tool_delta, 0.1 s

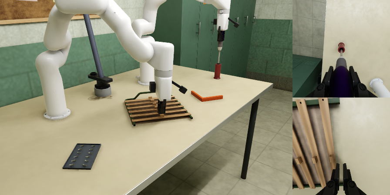R 59 433 967, -5 100 -1, 15 0 -99, 8. L 497 225 1640, 0 100 0, -55 0 -84, 36. Camera 512, -1 37 93, 100 2 0

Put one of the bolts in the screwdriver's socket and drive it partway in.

R453522504500496505501 L500500529500500500464
